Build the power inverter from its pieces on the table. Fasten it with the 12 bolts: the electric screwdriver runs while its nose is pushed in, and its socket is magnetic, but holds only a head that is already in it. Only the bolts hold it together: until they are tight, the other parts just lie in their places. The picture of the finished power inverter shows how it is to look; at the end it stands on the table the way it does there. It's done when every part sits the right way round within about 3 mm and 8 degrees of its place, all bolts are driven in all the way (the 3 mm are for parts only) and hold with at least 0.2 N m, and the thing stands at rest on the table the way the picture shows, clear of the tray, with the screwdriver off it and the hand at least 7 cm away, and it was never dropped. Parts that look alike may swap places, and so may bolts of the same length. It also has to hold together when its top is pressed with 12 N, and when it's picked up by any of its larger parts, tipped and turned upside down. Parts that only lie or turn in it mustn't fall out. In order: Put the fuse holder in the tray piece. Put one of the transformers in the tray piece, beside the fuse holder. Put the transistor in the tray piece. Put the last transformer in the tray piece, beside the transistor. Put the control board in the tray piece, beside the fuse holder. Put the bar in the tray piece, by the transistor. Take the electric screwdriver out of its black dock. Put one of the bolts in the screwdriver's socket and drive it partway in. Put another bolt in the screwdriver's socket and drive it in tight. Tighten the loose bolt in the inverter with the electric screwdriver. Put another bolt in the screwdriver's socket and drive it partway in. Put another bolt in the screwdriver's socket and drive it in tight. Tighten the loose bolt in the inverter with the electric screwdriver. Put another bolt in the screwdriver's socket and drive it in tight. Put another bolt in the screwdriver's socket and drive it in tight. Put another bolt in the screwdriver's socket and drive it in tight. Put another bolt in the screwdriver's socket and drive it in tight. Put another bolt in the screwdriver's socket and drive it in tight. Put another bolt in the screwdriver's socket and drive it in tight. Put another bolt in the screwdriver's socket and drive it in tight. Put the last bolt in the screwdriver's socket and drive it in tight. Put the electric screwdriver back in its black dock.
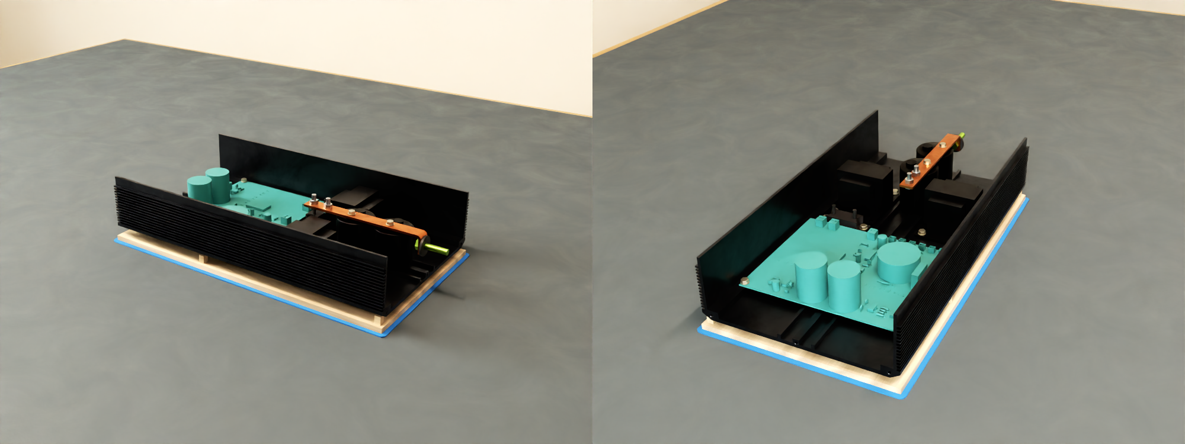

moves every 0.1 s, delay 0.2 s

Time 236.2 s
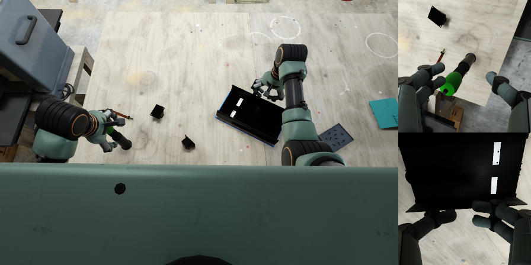C569 R568677362498600503413497549020t500481629i512518630m488518630e567621281 L431654306498598522497522402061t500541646i512463647m488463647e409619218

L501542465491531503500t500502501i500494501m500494501
L501540471492526501500t500510502i500488502m500488502
L501538478493521500500
L501534483495516500500
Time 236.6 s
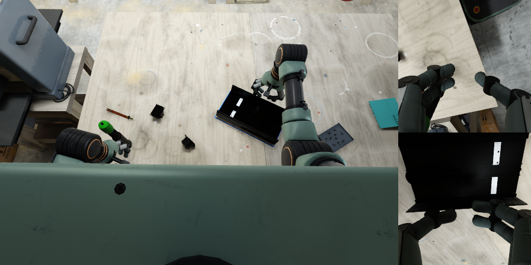C569 R568677362498600503413497549020t500481629i512518630m488518630e567621281 L432673289499600506447505415039t500529645i512473646m488473646e417617207

L501524489497510500500
L500515494499506501500
L499506497
hold
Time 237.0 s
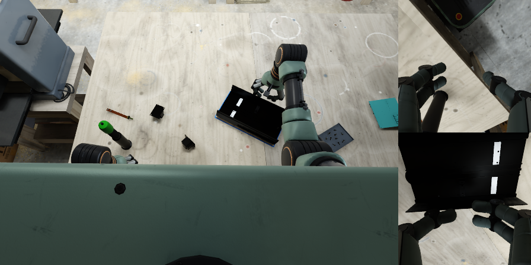C569 R568678362498600503413497549020t500481629i512518630m488518630e567621281 L433686283500600500431500428055t500537646i512464646m488464646e423617204

L500499499
hold
hold
B500499500
B500493500
